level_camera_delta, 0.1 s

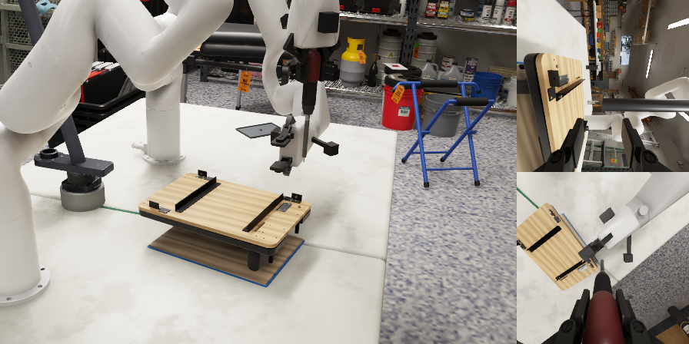R 120 247 1086, 1 100 0, 87 -1 50, 34. L 71 438 1092, -39 2 -92, -2 -100 -1, 50. Camera 610, 2 40 91, 100 -5 0

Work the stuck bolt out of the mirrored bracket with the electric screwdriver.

R500499500500500500466 L503497508500500500500
